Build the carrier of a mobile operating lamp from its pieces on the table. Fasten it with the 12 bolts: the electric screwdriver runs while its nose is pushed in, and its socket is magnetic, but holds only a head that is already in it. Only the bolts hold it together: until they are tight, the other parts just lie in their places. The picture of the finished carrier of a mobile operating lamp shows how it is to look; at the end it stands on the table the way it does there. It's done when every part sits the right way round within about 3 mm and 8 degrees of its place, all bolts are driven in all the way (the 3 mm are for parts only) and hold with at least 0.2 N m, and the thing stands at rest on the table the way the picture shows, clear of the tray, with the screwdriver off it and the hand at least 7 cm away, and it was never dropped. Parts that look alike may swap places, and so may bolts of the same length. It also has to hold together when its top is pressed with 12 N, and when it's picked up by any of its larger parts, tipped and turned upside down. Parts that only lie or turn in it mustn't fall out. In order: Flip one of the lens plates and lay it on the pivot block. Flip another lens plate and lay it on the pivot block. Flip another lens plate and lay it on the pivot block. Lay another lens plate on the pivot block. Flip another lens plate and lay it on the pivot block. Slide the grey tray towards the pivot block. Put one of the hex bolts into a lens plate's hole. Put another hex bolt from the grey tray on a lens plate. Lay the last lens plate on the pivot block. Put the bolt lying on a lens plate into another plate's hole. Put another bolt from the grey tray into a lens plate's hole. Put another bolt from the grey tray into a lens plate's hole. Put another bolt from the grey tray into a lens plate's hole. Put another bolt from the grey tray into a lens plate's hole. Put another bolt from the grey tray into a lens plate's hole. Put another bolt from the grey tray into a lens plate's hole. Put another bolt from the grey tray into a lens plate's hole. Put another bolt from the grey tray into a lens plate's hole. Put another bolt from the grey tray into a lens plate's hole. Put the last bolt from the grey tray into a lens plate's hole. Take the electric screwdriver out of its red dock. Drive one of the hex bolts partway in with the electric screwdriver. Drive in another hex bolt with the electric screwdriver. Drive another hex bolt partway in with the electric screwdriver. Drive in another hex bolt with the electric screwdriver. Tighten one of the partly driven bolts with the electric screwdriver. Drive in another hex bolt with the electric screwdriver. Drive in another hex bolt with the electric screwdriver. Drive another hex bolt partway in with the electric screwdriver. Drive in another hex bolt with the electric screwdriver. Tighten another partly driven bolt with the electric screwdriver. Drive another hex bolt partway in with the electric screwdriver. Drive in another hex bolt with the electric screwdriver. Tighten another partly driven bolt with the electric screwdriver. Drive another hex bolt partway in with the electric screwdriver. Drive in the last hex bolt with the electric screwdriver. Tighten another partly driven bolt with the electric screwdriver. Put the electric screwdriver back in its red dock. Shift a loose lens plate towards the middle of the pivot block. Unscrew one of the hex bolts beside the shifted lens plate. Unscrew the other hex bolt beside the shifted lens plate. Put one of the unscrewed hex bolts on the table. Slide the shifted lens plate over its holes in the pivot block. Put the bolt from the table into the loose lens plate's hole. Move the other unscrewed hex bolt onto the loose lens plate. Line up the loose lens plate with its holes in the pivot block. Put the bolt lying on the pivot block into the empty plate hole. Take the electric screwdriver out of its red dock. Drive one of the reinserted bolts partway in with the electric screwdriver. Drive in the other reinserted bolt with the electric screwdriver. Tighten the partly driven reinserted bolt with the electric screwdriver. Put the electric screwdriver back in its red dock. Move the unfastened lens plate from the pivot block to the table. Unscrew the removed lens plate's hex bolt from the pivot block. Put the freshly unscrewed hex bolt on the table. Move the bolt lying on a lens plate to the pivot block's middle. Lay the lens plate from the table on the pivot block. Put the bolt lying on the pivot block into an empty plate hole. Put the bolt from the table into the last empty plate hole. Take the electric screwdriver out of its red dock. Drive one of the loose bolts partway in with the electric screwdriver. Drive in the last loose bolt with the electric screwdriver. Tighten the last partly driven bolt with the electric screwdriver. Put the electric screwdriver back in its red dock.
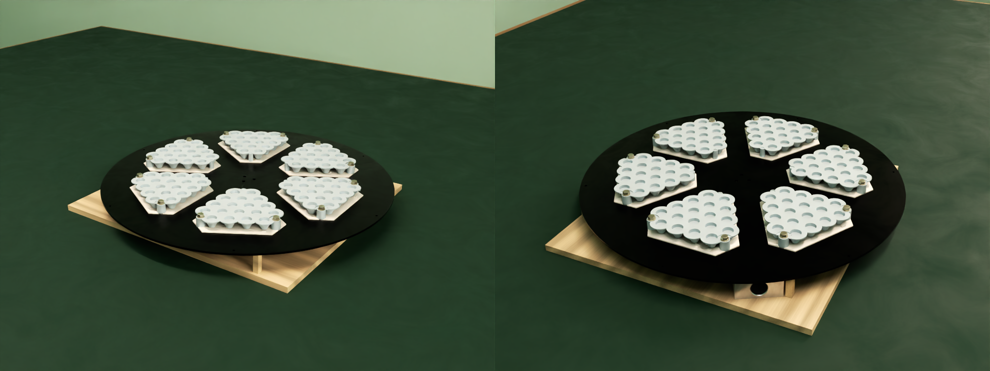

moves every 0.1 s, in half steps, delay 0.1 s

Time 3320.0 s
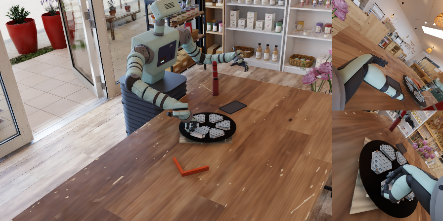C529 R515744627498600498568503573000t514532591i516546591m506538555e446677645 L607717768439503421421490561081t513510603i518412605m504410606e552729853

Rt500497500i499503500
Rt500494500i499507500m500499503
Rm500500505
Rm500499506
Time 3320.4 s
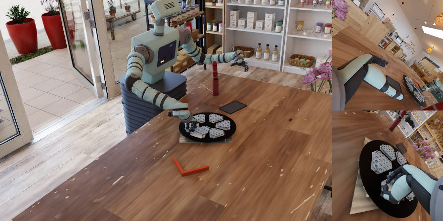C529 R515744627498600498568503573004t514528591i515551591m506537556e446677645 L607717768439503421421490561081t513510603i518412605m504410606e552729853

hold
Rm500500503
hold
hold
hold
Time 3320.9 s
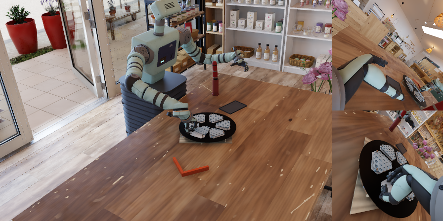C529 R515744627498600498568503573008t514525591i515554591m506537562e446677645 L607717768439503421421490561081t513510603i518412605m504410606e552729853

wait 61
R500498500500510500500
R500498500500526500500
R499496501500546500500
R499496501499562499500
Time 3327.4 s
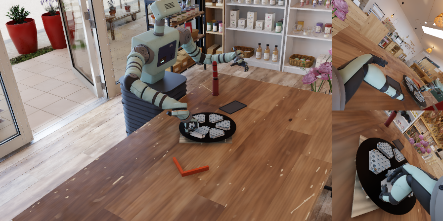C529 R515744627497600499581503558008t514525591i515554591m506537562e442675645 L608717768439503421421490561081t513510603i518412605m504410606e552729853

R497496500499570499500
R497496500500572500500
R497496500500572500500
R497498500499572499500e491456503
